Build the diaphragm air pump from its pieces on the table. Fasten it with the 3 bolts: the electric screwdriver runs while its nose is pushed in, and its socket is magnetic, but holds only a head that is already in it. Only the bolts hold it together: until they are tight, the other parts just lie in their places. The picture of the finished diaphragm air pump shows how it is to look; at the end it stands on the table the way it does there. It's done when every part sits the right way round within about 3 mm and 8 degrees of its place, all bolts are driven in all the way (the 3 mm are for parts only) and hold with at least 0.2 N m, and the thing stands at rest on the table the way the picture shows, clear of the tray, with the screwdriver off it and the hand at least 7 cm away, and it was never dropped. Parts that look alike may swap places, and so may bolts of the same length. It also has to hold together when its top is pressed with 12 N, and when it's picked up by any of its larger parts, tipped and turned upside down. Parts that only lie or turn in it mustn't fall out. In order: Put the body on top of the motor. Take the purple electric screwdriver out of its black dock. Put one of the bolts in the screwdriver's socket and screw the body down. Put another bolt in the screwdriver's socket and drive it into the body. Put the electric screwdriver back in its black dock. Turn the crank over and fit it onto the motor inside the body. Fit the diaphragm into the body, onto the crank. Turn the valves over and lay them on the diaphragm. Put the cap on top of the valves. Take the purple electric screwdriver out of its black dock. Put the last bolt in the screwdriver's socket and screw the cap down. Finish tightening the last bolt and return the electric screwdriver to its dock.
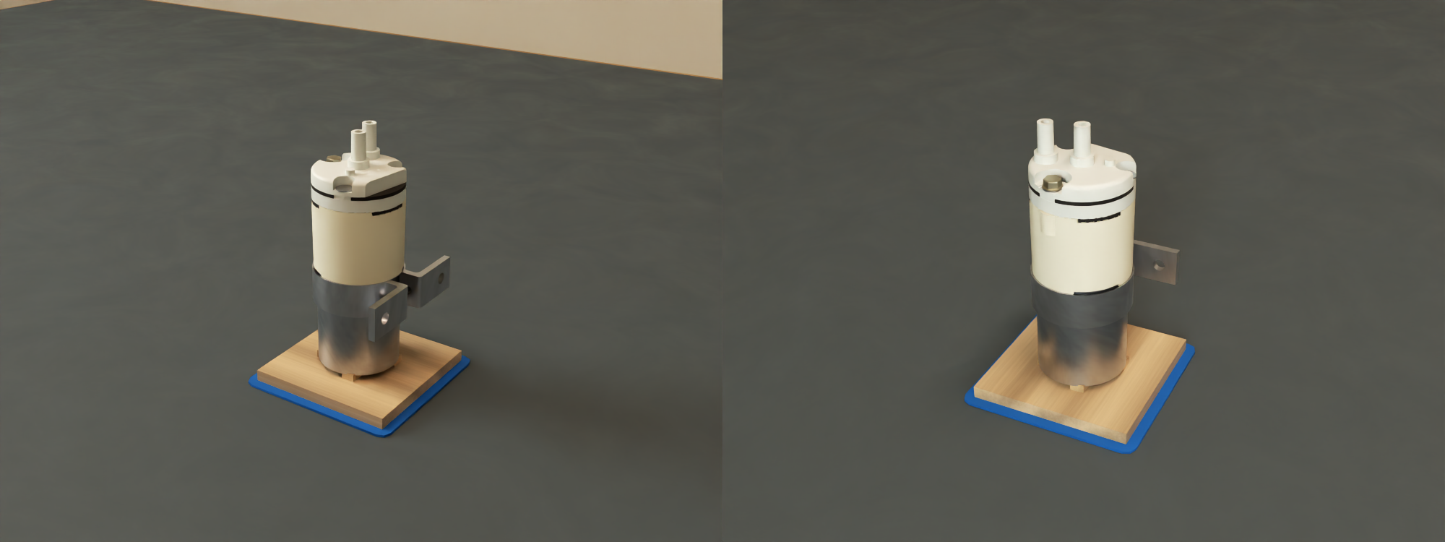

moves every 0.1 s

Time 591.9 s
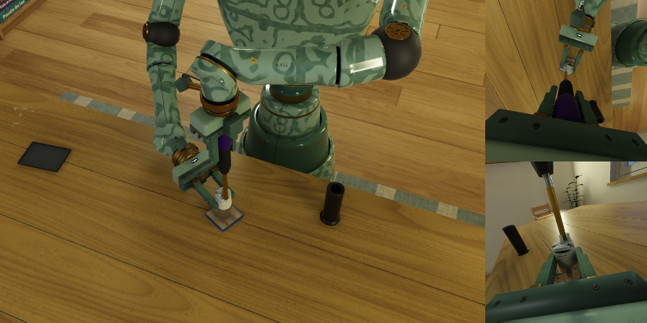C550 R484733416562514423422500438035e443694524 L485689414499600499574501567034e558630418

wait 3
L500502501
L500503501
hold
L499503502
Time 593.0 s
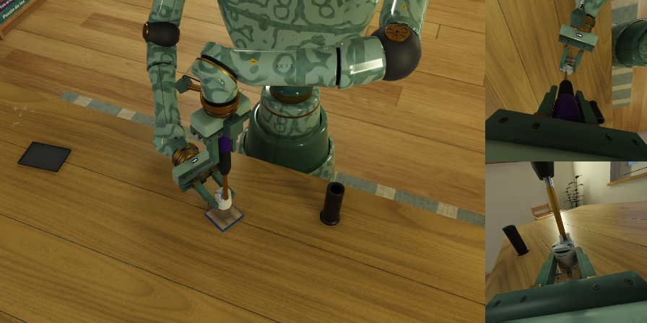C550 R484733416562514423422500438035e443694524 L485690414499600500574501567034e558631418

hold
hold
hold
hold
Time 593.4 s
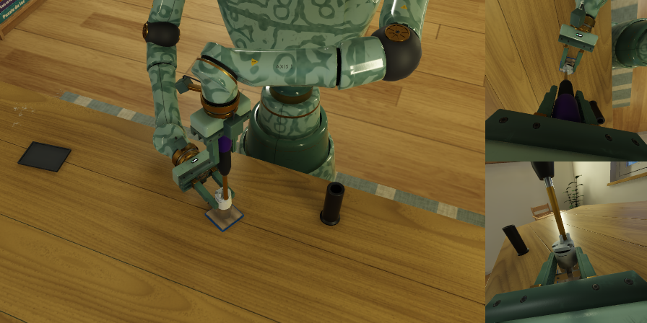C550 R484733416562514423422500438035e443694524 L485690414499600500574501567034e558631418

hold
hold
hold
L500500502
L500499502
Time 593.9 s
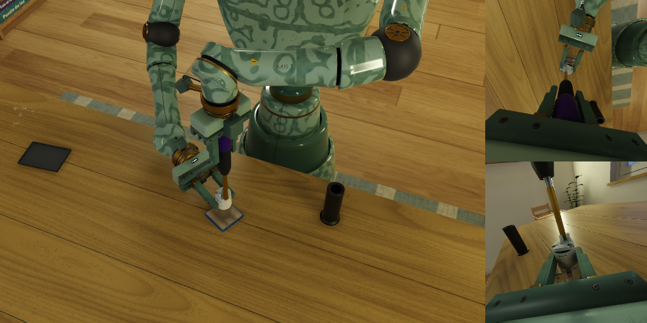C550 R484733416562514423422500438035e442694524 L485689414499600499574502567034e558631418

L500500501
L500502501
L500505502
L500506502
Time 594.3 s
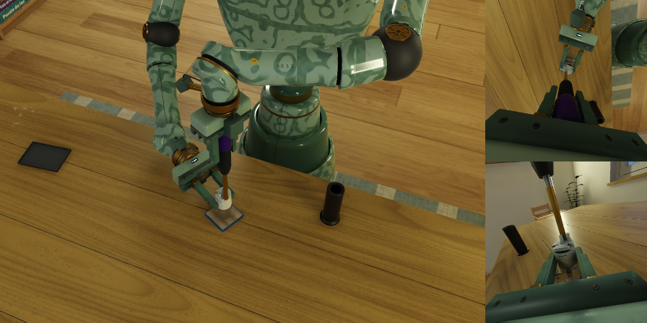C550 R484733416562514423422500438035e442694524 L485689414498600499574502567034e558631418

L500505502
L500503502
L500500502
L500498502
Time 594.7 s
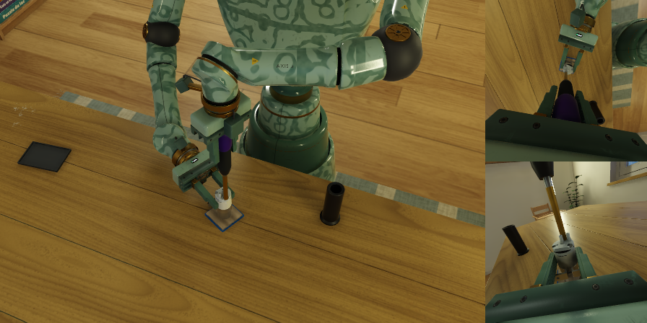C550 R484733416562514423422500438035e443694524 L485689415498600499574502567034e558631418

hold
L500502502
L500505502
L500507502
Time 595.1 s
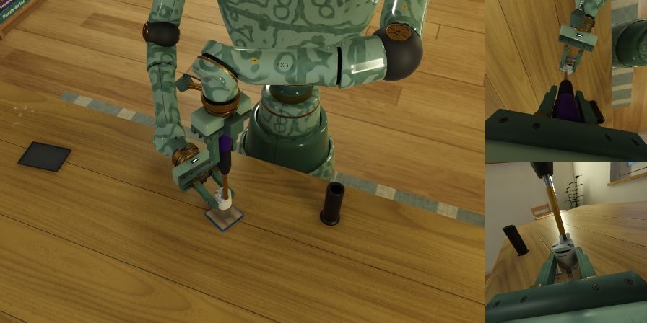C550 R484733416562514423422500438035e442694524 L485689415498600499574502567034e558631418

hold
L500503502
L500500502
L500498502
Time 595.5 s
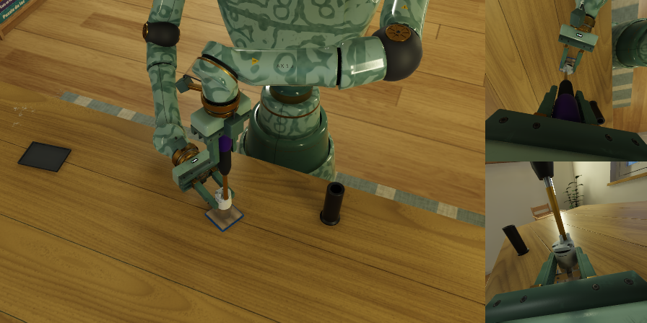C550 R484733416562514423422500438035e443694524 L485689415498600499574502567034e558631418

hold
L500502502
L500505502
L500506502
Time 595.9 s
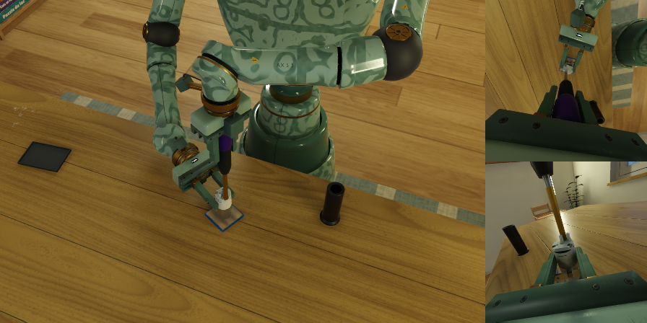C550 R484733416562514423422500438035e442694524 L485689415498600499574502567034e558631418

hold
L500503502
L500500502
L499498501
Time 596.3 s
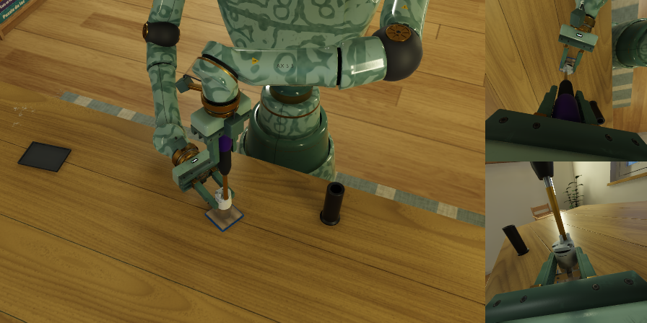C550 R484733416562514423422500438035e443694524 L485689415498600499574502567034e558631418

L499499501
L500501502
L500504502
L500506502
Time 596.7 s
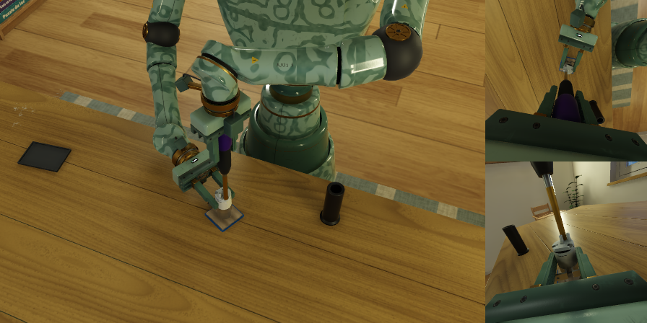C550 R484733416562514423422500438035e442694524 L485689415498600499574502567034e558631418

hold
hold
L500499501
L500498501
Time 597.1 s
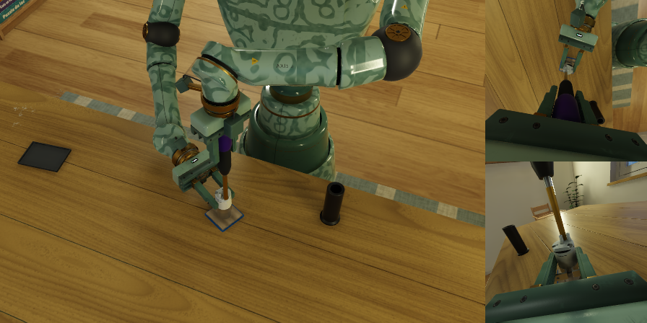C550 R484733416562514423422500438035e443694524 L485689415498600499574502567034e558631418

L500499501
L500501502
L500504502
L501506501
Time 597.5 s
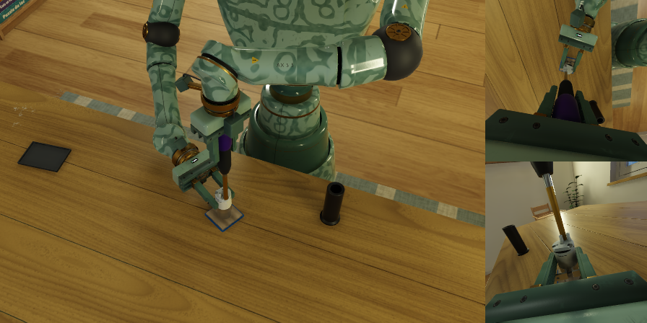C550 R484733416562514423422500438035e442694524 L485689415498600499574502567034e558631418

L501505501
L501502501
L500499502
L500498501
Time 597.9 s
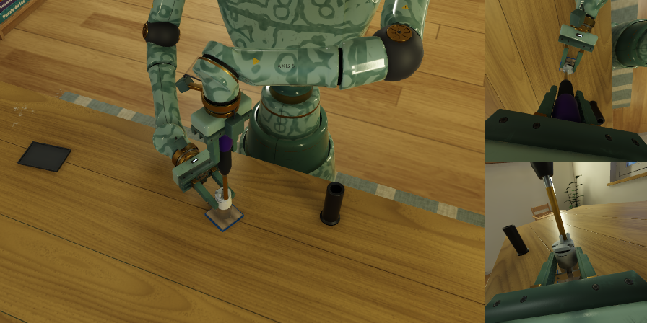C550 R484733416562514423422500438035e443694524 L485689414498600499574502567034e559631418

hold
L500502501
L500505502
L500507502
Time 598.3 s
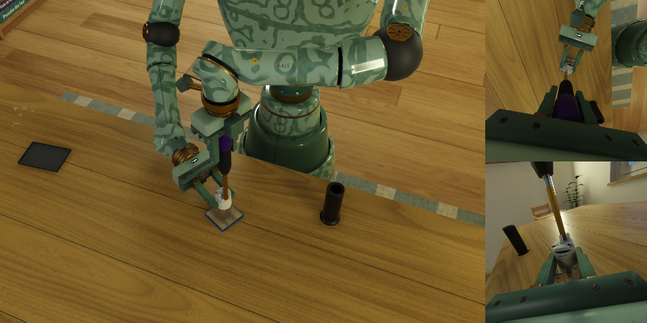C550 R484733416562514423422500438035e442694524 L485689414498600499574502567034e558631418

hold
L500503501
L500500501
L500498501
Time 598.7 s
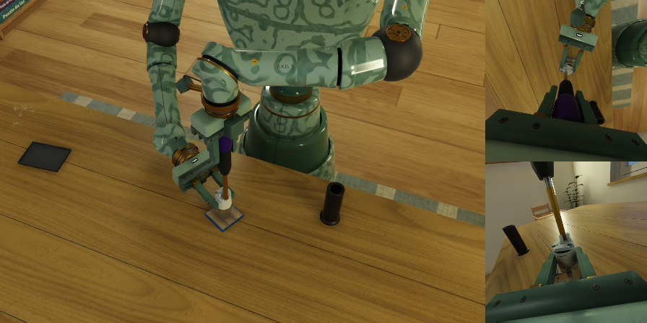C550 R484733416562514423422500438035e443694524 L485689414498600499574502567034e558631418

L500499501
L500501501
L500505501
L500506501
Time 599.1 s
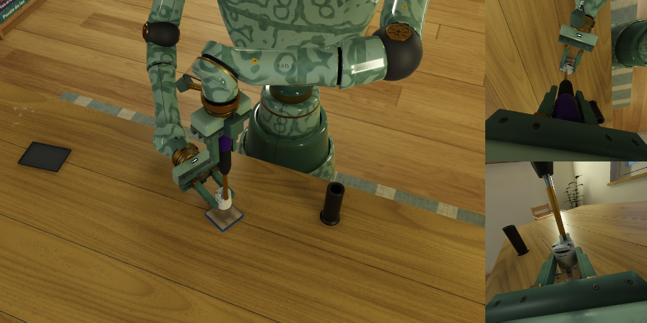C550 R484733416562514423422500438035e442694524 L485689414498600500574502567034e558631418

L499505501
L499503501
L499500501
L499498501
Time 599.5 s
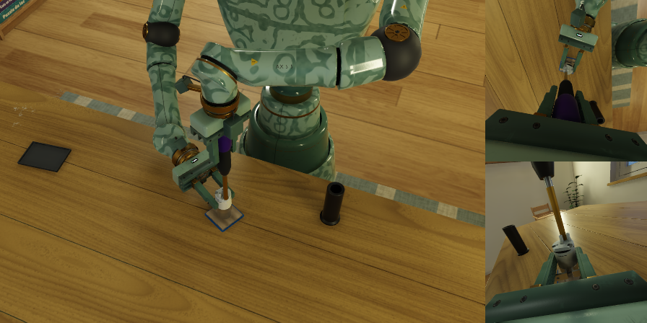C550 R484733416562514423422500438035e443694524 L485689414499600500574501567034e558631418

hold
L500502501
L500505501
L500506501
